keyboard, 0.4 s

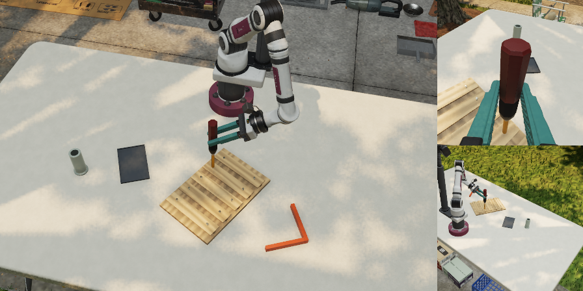R -13 1063 899, -90 43 -4, -4 0 100, 28. Camera 1241, 1 77 63, 100 -1 0

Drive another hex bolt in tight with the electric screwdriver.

> x28
